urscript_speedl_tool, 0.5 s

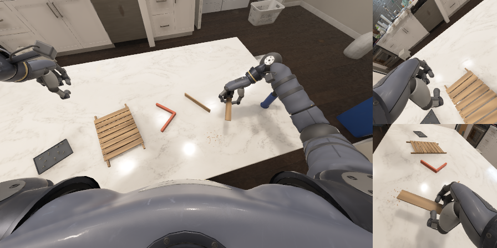R 205 491 368, -8 93 -37, -98 0 20, 12, tips 18 29 106, 18 65 108, 6 45 63, -10 43 56, -22 42 51. L -397 321 300, -1 100 0, 35 1 -94, 18, tips 17 -24 106, 17 -70 108, 6 -44 74, -10 -40 66, -22 -39 59. Base. Camera 596, 0 89 46, 100 0 0

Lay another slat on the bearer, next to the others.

speedl(in_tool([-0.003, 0.021, -0.003, 0.02, 0.00, -0.04]), a=5) # right
rq_move(255) # right
set_thumb([0.000, 0.000, 0.000]) # right
set_index([0.000, 0.000, 0.000]) # right
set_middle([0.000, 0.000, 0.000]) # right
set_ring([0.000, 0.000, 0.000]) # right
set_little([0.000, 0.000, 0.000]) # right
speedl(in_tool([-0.004, 0.011, 0.006, -0.02, 0.04, -0.01]), a=5) # left
rq_move(208) # left
set_thumb([0.000, 0.000, 0.000]) # left
set_index([0.000, 0.000, 0.000]) # left
set_middle([0.000, 0.000, 0.000]) # left
set_ring([0.000, 0.000, 0.000]) # left
set_little([0.000, 0.000, 0.000]) # left
set_base([-0.002, 0.000, 0.629])
